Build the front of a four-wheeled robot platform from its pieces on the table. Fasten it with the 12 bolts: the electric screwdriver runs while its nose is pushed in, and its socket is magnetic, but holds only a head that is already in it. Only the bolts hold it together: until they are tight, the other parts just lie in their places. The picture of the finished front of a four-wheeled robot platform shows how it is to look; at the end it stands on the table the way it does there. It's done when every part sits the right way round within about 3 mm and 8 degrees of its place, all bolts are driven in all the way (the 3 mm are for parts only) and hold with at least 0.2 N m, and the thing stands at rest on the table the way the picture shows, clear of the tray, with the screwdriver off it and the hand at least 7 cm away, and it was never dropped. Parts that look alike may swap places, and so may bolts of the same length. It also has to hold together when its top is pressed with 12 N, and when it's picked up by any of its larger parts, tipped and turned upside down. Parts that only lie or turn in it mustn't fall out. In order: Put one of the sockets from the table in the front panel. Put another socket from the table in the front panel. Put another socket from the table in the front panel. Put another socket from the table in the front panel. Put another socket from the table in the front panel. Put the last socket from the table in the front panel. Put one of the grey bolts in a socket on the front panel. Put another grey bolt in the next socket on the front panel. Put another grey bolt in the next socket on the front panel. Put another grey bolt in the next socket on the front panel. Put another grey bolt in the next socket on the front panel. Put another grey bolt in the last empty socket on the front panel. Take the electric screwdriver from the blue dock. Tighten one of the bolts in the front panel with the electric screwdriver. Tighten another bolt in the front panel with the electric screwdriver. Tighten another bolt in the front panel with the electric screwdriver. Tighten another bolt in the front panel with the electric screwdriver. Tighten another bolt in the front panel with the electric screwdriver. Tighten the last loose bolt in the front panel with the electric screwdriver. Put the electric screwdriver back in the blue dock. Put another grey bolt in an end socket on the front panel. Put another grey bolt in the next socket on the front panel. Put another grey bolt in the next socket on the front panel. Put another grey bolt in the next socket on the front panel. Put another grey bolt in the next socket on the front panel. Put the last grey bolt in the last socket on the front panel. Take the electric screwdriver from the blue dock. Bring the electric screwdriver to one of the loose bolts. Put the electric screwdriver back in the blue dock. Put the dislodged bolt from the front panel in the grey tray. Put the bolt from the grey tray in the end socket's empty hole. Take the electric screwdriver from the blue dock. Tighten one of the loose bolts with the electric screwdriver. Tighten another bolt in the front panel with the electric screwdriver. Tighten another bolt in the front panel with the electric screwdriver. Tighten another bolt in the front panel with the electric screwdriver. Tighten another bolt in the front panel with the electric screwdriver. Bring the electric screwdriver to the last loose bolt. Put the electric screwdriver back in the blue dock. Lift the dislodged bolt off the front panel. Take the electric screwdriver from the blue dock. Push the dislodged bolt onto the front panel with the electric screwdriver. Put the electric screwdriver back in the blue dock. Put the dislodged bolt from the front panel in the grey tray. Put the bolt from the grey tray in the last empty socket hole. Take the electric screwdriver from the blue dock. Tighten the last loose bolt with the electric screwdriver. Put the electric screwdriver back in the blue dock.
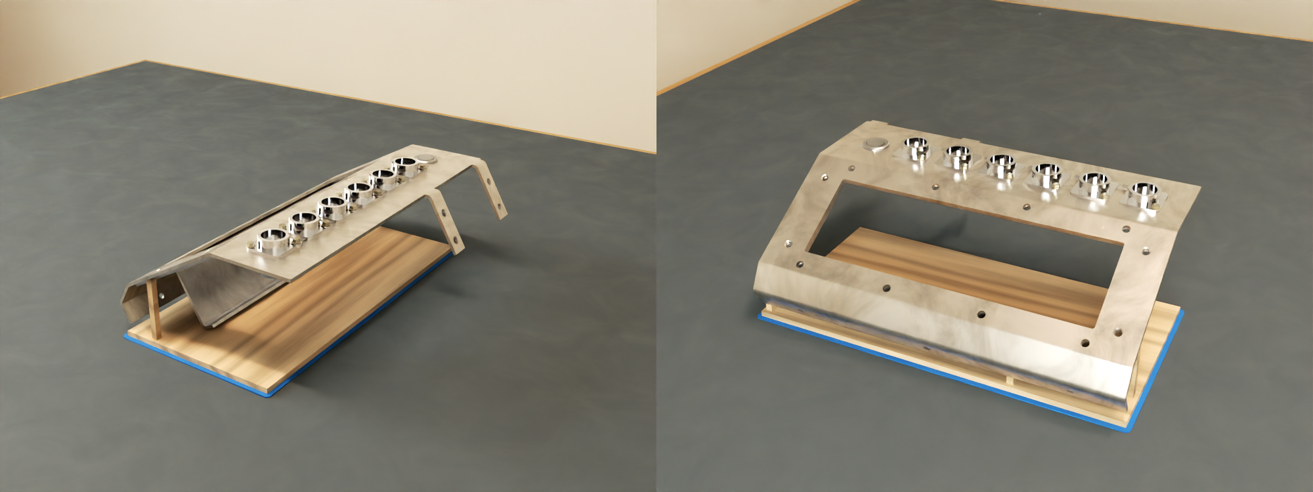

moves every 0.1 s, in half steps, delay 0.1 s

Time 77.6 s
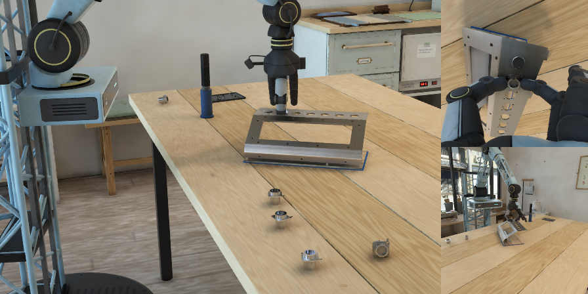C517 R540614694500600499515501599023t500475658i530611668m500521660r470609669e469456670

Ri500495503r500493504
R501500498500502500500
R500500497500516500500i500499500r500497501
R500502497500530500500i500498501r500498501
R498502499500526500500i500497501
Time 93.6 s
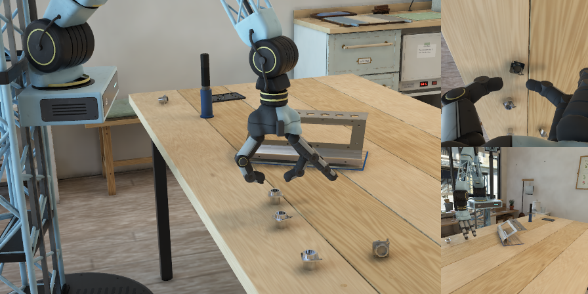C517 R525626591499600500598501521042t500466658i530624657m500532660r470624657e468463629

R502510507500418500500e489504470
R502510507500418500500
R502510507500418500500
R501508506501420498500
R501508506501422498500
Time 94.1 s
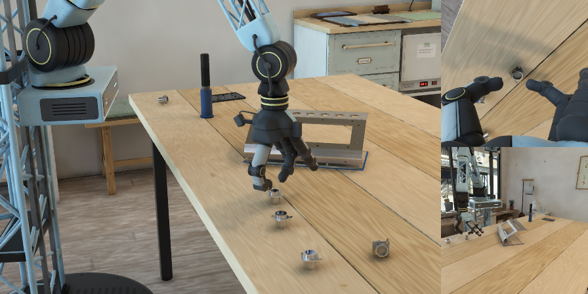C517 R525629593500600499555501584042t500466658i530624657m500532660r470624657e465465620

R501512506500428500500
R502518507500440500500
R502524507500466500500
R499528504
R501522506
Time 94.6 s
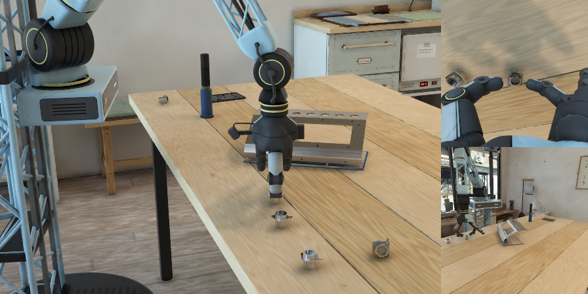C517 R526634594500600500506500600042t500466658i530624657m500532660r470624657e463468612

R499514502
hold
hold
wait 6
Rt500503500m500497500
Rt500506500m500495500
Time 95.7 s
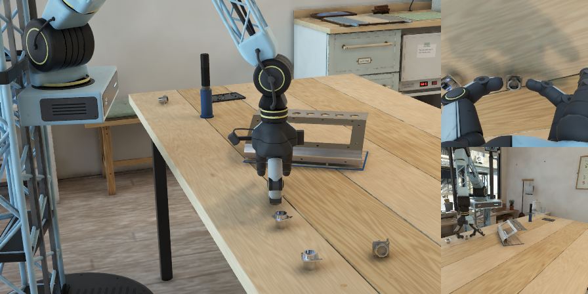C517 R526637594500600500507500600042t500466658i530624657m500532660r470624657e465470611

Rm500495500
Rm500495500
Rt500503500m500495500
Rm500495500
Rt500503500m500495500
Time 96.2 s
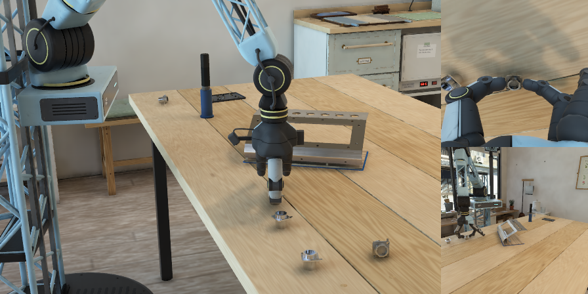C517 R526636594500600500507500600029t500472658i530624657m500525660r470624657e465470611

Rt500503500m500495500
Rt500499500m500499500
Rt500500499i500498502m500497498r500499501
Rt500501498i500494505m500495497r500495504
Ri500493506r500492507
Rt500503499i500492506m500495498r500492507
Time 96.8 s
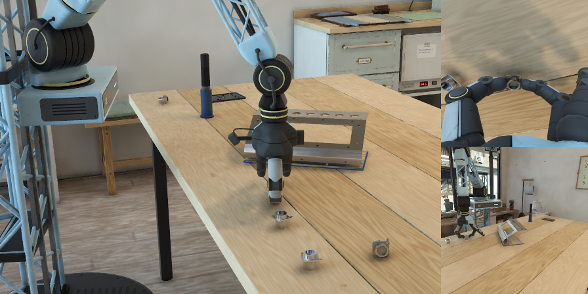C517 R526636594500600500507500600025t500473657i530621660m500522660r470621660e465470611

Ri500492506r500492506
Ri500492506
Ri500492505r500495503
Ri500492505m500496499r500494504
Ri500492505r500493504
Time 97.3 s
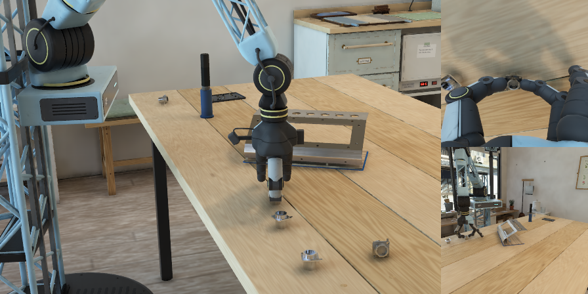C517 R526636594500600500507500600023t500474657i530609668m500520659r470611668e465470612

Ri500493504r500493504
Ri500494504
Ri500496502r500495502
R502500501r500496502
R504484508
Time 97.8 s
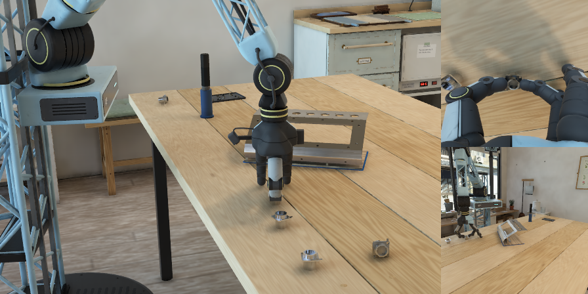C517 R526636594500600500507500600021t500475657i530600674m500519659r470602673e465470612

R506464521500504500500t500503499m500497500
R517450548500524500500t500504499
R528448573500548500500
R530458583500568500500m500496499
R527468577502580501500m500495498
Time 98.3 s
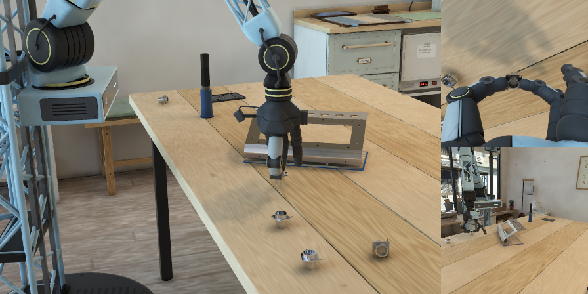C517 R530626606500600499532501595020t500476657i530600674m500519660r470600674e464463621

R524476567502584501500
R525478563500586500500t500503499
R522480560500586500500
R521480556500584500500
R520482554500584500500
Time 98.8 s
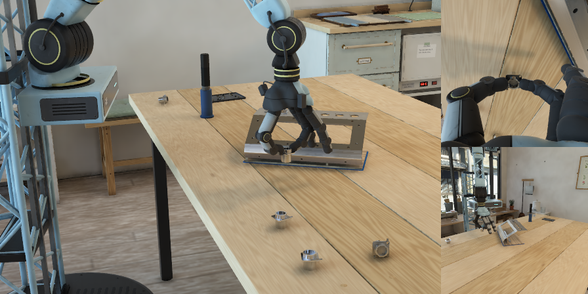C517 R536620624500600499590500543019t500476658i530600674m500519660r470600674e468459643

R522484555500584500500
R522484555502584501500
R520482554500586500500
R518482554500586500500
R519480555500584500500e504502576
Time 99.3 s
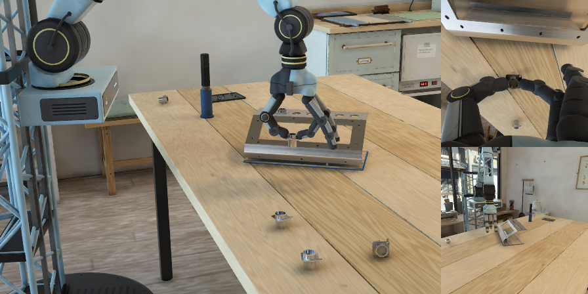C517 R542615639499600500593500464019t500476658i530600674m500519660r470600674e471457661

R522482555500584500500
R522484558500584500500
R522482558500584500500m500495498
R523482556500582500500
R524480562500580500500
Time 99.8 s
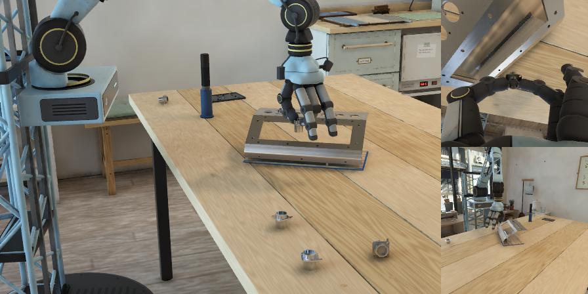C517 R547610654499600500539500408019t500476658i530600674m500519660r470600674e471458681

R524480565500578500500
R525476576500572500500
R531474588500566500500
R534480591500544500500
R536488588500518500500
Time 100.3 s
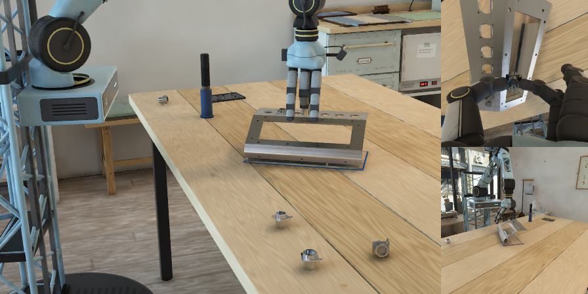C517 R555604675499600500473500404019t500476658i530600674m500518660r470600674e470461699

R527502564
R515516538
R506514515m500495498
R502506504
hold
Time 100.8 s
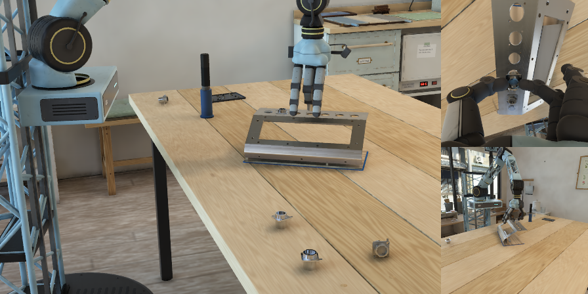C517 R560606687499600500470500405018t500476658i530600674m500518660r470600674e471465708

hold
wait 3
Rt500503499
hold
R498500499500502500500
hold
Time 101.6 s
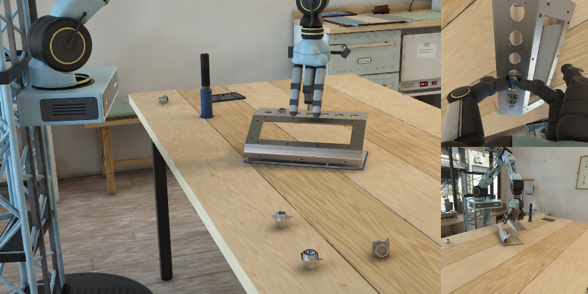C517 R560606687499600500470500405017t500477658i530600674m500517660r470600674e471465708

R500498500
hold
hold
hold
hold
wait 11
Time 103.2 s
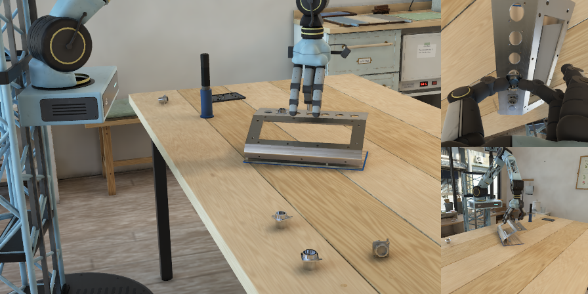C517 R560606687499600500469500405016t500477658i530600674m500516660r470600674e471465708

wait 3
R497502500498498493500
R496506502494498485500
R493506502493500481500
R496504502492500478500
R494504501492500472500
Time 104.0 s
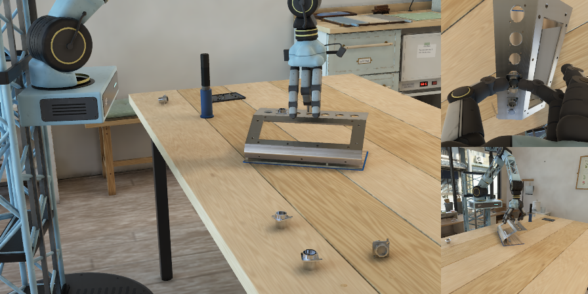C517 R559607687508600497470500405016t500477658i530600674m500516660r470600674e467463709

R489506504490500468500
R490504502491500477500
R494504501495500488500
R498504499
R496504502t500504499m500496499
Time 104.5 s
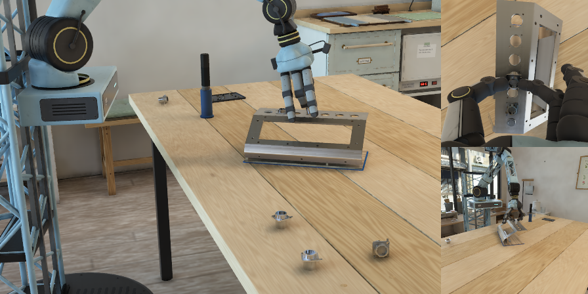C517 R558608688528595491470500405016t500477658i530600674m500516660r470600674e460459712

R496502502
R496502502m500496498
R500500500504500511500
R504500498508500522500
R505502497509500526500
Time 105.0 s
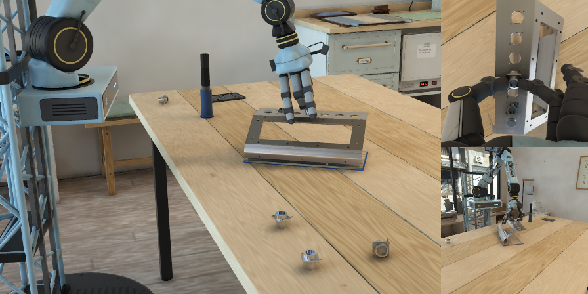C517 R557609688526596492470500405015t500477658i530600674m500516660r470600674e461459711

R505502497509500526500
R505502497508500528500
R505502497508500528500m500496498
R503504497506500518500t500504498
R500506497
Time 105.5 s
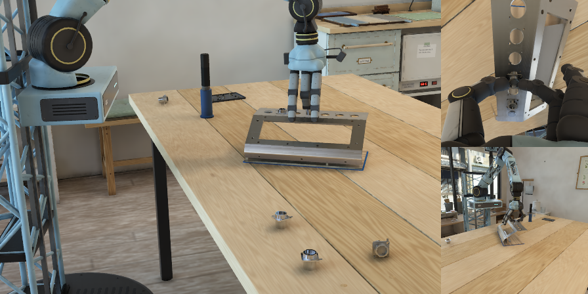C517 R559610688502600499470499405015t500477658i530600674m500516660r470600674e471466709

R498506499
R498508499
R498510499
R498510499
R498510499
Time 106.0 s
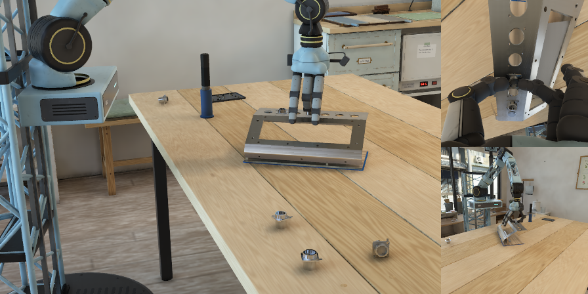C517 R559612687499600500470500405015t500477658i530600674m500516660r470600674e473467708

R500510497
R498508499
hold
R500502500
hold
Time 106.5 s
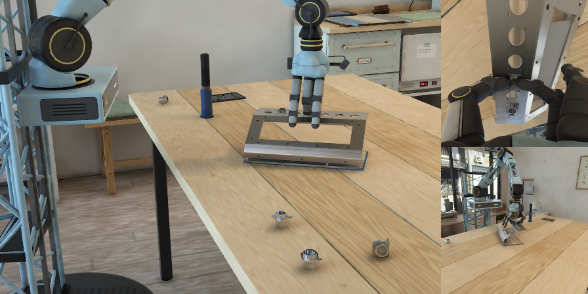C517 R559614687499600500470500405015t500477658i530600674m500516660r470600674e474468708

hold
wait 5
Rm500496499
hold
Rt500503498m500497499
Rt500501499m500499499
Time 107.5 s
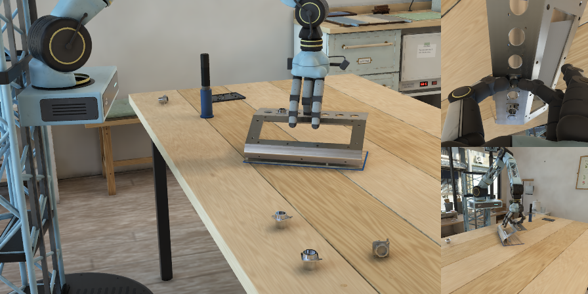C517 R559614687499600500470500405015t500478658i530600674m500516660r470600674e474469708

Rt500499500m500500499
Rm500501500
Rt500498500
Rt500498500m500502500
Rt500496500m500504500
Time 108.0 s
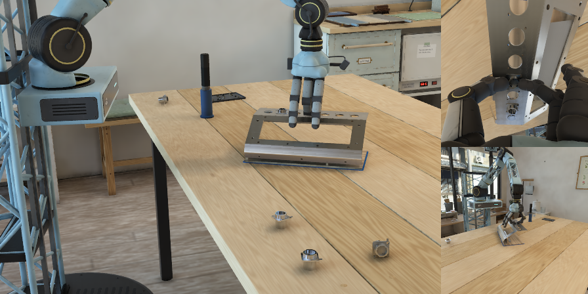C517 R559614687499600500470500405016t500477658i530600674m500517660r470600674e474469708

Rt500492500i500507496m500510500r500507496
Rt500488501i500514491m500515500r500515491
Rt500487500i500516490m500516500r500516490
Rt500493500i500514491m500508500r500515490
Ri500510493m500501500r500511492
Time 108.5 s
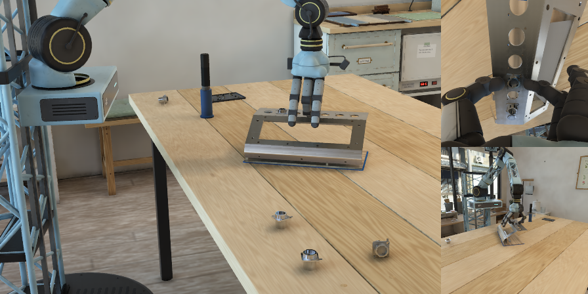C517 R559614687499600500470500405039t500467658i530611667m500530660r470613666e474468708

Rt500502500i500508494m500497500r500507494
Rt500504500i500505495r500504497
Rr500503497
Ri500501499
R498498499t500499500i500505496m500501500r500502498
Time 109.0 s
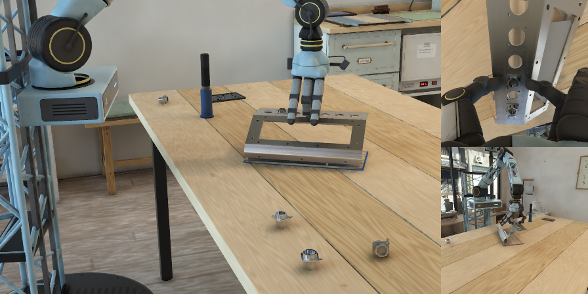C517 R559614687499600500470500405040t500466658i530621660m500530660r470623659e474468708

R498492499t500499500i500505496
R500486500
R500482500
R500480500
R498480499
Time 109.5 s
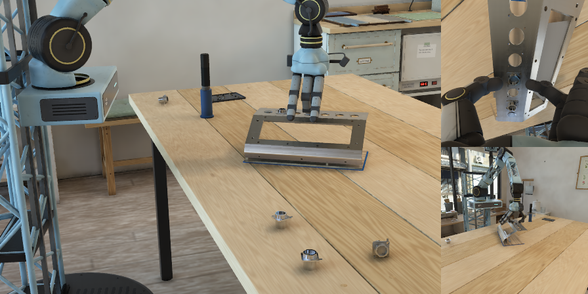C517 R559611687499600500470500405041t500466658i530624658m500531660r470625657e473467708

R500482500
R500488500
hold
hold
hold
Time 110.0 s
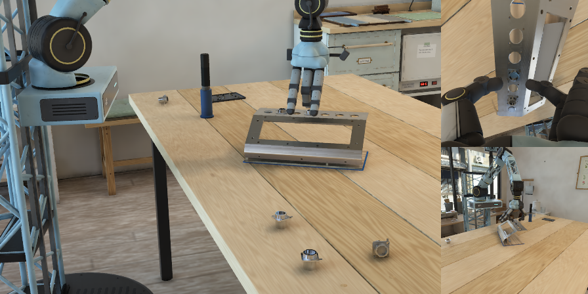C517 R559608687499600500470500405042t500466658i530623658m500531660r470625657e471465708

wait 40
R496490486
R490480471
R482482443500502500500
R475496421500506500500
R470508407500512500500
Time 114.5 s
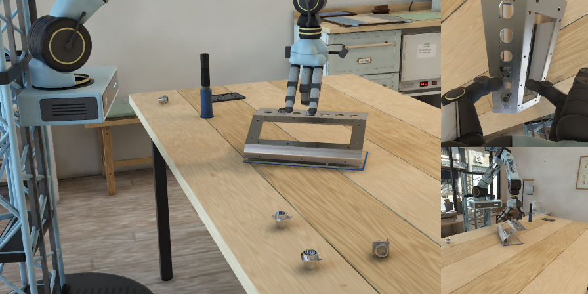C517 R557605681499600500469500405042t500466658i530623658m500531660r470625657e470463705

R469512406500518500500
R472516406500522500500
R473516404500526500500
R473518402500528500500
R474518400500530500500
